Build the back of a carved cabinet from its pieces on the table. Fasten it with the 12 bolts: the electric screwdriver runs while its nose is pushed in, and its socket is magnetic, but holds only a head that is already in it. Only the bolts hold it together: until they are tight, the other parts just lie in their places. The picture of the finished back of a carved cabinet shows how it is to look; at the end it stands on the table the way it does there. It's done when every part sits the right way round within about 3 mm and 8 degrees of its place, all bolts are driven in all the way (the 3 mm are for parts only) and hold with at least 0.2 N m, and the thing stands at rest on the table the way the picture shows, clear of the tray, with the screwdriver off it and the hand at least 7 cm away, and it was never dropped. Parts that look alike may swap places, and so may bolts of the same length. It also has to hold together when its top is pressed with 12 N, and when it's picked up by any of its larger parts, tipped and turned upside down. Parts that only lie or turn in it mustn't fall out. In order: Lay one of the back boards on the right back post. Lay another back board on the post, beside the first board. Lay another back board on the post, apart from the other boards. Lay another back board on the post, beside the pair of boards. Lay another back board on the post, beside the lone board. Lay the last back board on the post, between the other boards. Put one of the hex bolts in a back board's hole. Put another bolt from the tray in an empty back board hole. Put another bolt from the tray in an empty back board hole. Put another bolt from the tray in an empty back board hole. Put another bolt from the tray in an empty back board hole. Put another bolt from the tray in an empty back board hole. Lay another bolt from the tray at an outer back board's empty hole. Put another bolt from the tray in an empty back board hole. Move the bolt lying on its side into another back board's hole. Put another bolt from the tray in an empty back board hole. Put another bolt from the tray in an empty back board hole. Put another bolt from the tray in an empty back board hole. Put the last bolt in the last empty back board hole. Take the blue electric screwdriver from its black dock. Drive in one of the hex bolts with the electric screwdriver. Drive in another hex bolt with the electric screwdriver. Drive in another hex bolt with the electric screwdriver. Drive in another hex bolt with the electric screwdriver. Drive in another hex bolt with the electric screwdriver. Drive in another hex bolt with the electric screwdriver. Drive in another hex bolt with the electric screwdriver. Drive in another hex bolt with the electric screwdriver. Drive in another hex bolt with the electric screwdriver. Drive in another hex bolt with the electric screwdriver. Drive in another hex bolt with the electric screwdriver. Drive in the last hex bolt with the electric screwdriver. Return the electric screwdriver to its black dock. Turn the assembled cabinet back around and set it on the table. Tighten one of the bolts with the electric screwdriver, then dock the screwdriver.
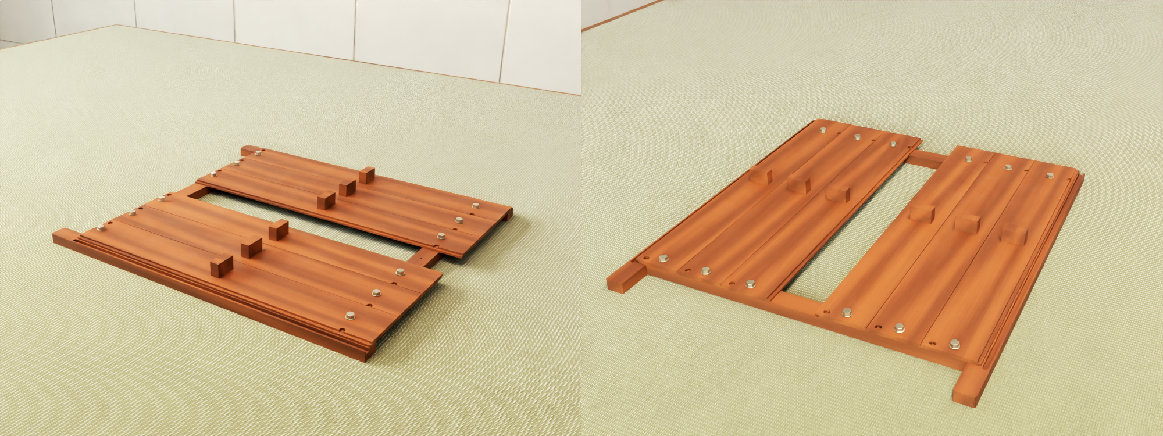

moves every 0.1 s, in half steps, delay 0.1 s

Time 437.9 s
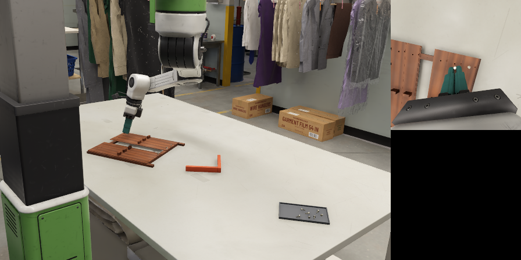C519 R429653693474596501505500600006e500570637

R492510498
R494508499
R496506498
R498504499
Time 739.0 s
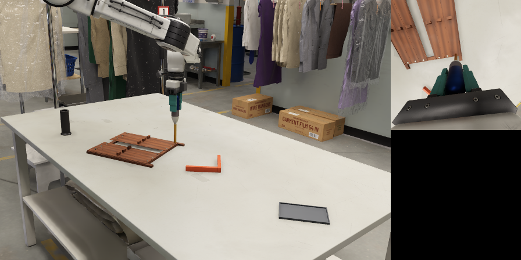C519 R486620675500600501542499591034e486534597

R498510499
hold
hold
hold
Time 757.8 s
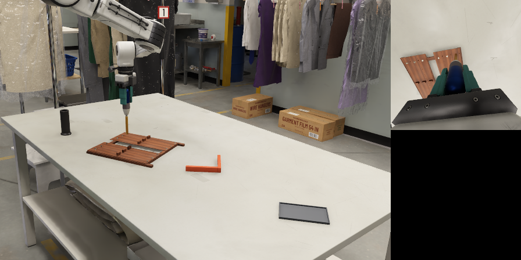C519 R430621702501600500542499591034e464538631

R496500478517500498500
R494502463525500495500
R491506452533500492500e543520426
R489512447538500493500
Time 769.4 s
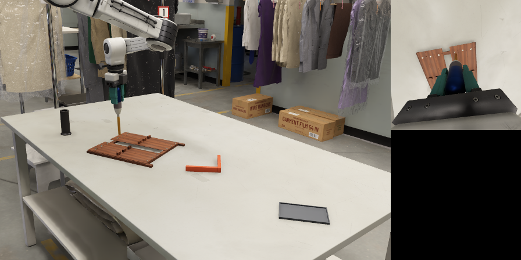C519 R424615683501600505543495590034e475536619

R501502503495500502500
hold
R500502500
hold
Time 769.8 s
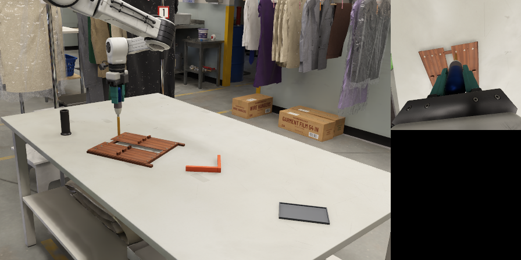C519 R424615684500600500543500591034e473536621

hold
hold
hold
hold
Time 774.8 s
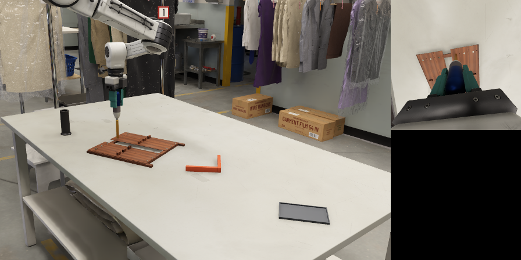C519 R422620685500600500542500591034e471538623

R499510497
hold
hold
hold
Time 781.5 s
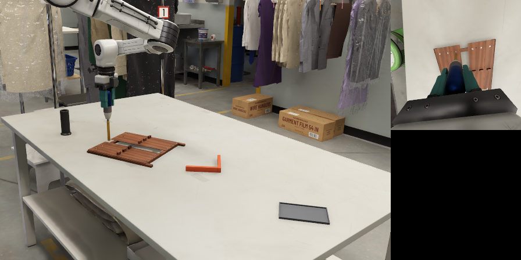C519 R416616667500600500542500591034e477537615

R495502504
R495502506
R493504505
R494504503
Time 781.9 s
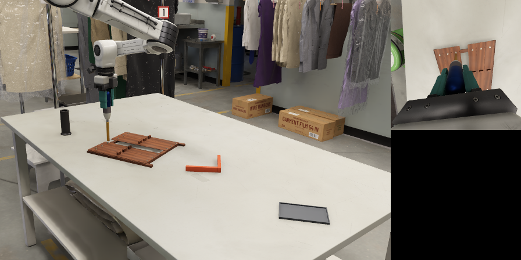C519 R415617669500600500542500591034e475538617

R496506503
R497506501
R498506499
R500504500
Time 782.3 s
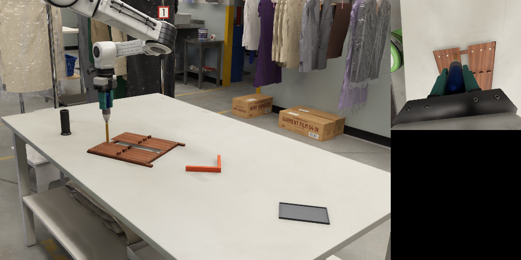C519 R414618669500600500542500591034e475539617

R500506500
R498508499
hold
R500506500
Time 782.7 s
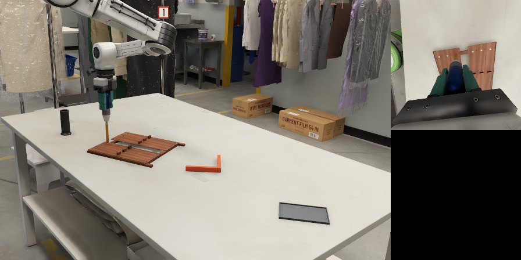C519 R414619669500600500542500591034e475539617

hold
hold
hold
hold
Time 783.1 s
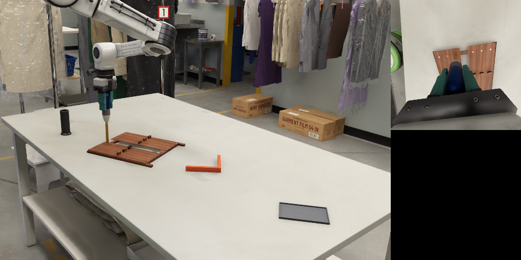C519 R414619669500600500542500591034e474539617

hold
hold
hold
hold
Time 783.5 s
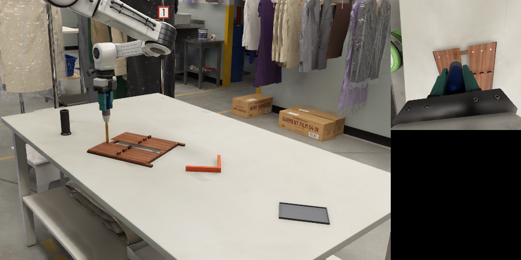C519 R414619669500600500542500591034e474539617

hold
hold
R501504498
R500508500
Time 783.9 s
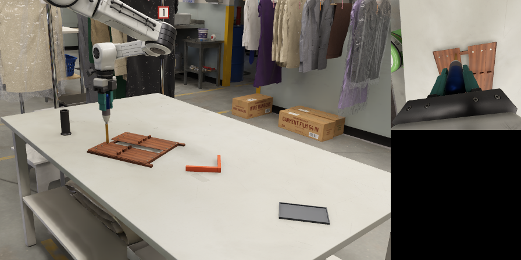C519 R414619669500600500542500591034e474539617

R498510499
R498510499
hold
R500508500
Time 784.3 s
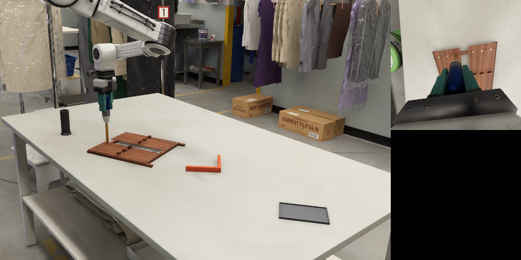C519 R414620669500600500542500591034e474539617

hold
R498508499
hold
hold
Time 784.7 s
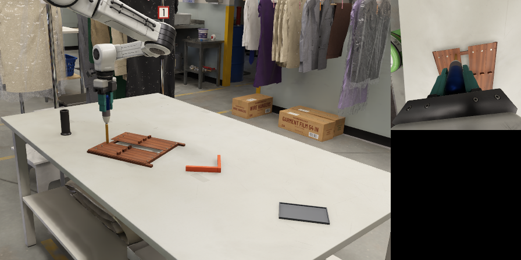C519 R414620669500600500542500591034e474539617

R499508497
hold
R501508498
R500508500
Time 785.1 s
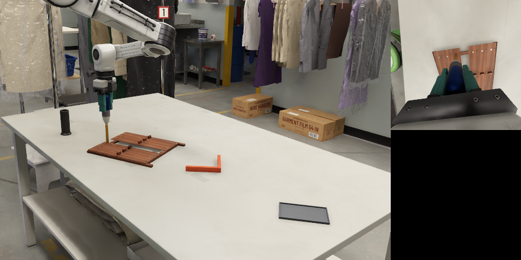C519 R414621669500600500542500591034e474540617

hold
hold
hold
R501508498
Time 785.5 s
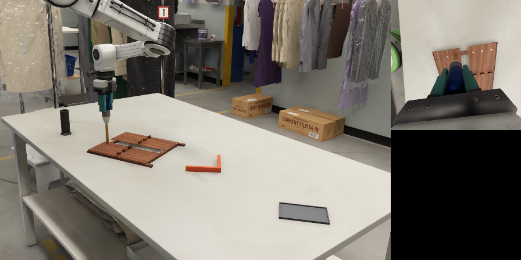C519 R414621669500600500542500591034e474540617

hold
hold
R498508499
hold
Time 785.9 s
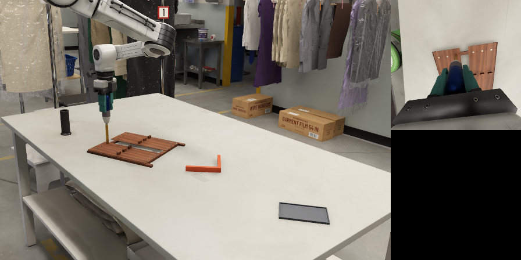C519 R414621669500600500542500591034e474540617

hold
hold
hold
hold
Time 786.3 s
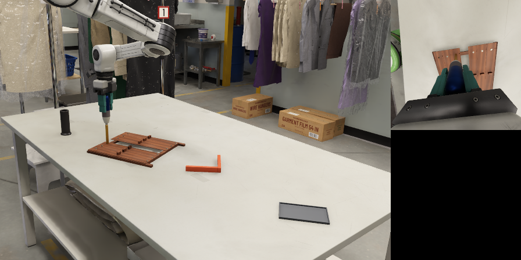C519 R414621669500600500542500591034e474540617

R500508500
hold
R498508499
hold
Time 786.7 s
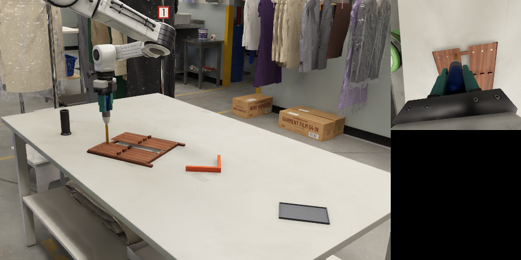C519 R414621669500600500542500591034e474540617

hold
hold
hold
hold
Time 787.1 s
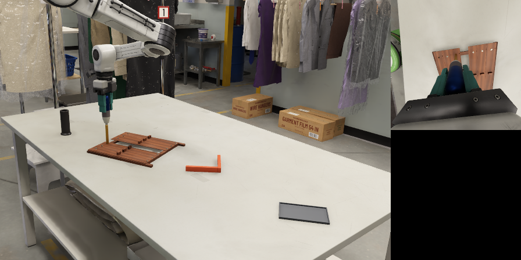C519 R414621669501600500542500591034e474540617

hold
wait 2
R501506498
R505504496503500504500
R510502489507500508500
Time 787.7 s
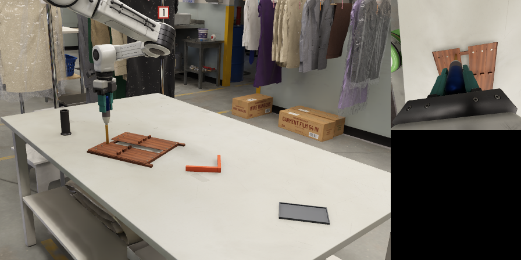C519 R414621669500600500542500591034e475540616

R516502481513502514500e528514433
R528506472520502522500
R536508465525500526500
R537512463526500527500
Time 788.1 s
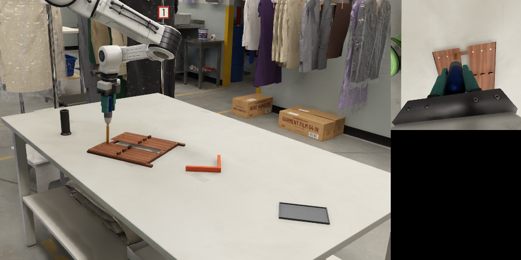C519 R419621665487598512543494590034e483542595

R534512466525500526500
R528508472520500522500
R519502481513500514500
R507490490505500503500
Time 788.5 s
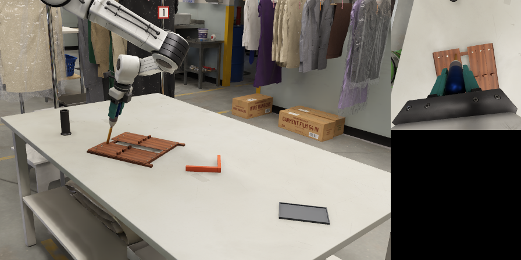C519 R425623658469591529545487589034e485544573

R497482496497500496500
R484478501488500489500
R471474503481500481500
R461472507477500475500
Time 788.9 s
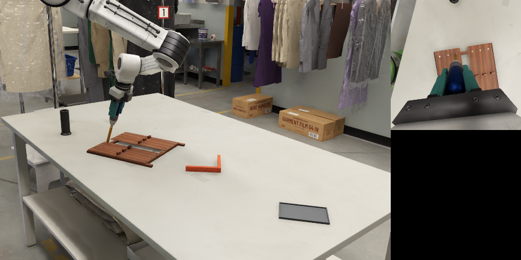C519 R423619658474593525544489589034e486541582

R458474507475500471500
R461480507475500474500
R465488507480500478500e466500595
R475494505483500485500
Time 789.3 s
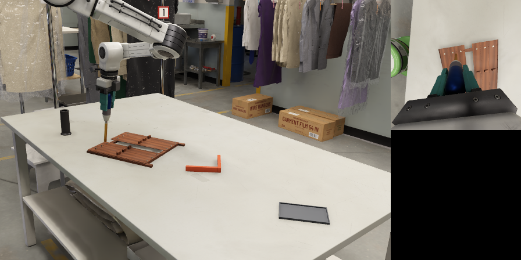C519 R416615659491599509542496591034e483539601

R482496504489500490500
R490500502
R494502499499500497500
R498502499
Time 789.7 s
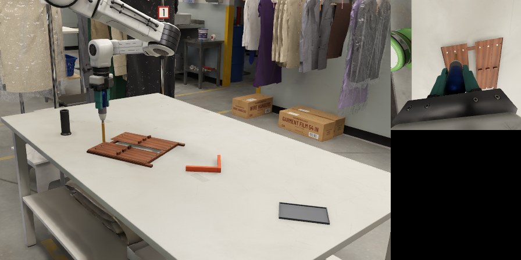C519 R412615660500600500542500591034e478539611

hold
R498500499
hold
hold
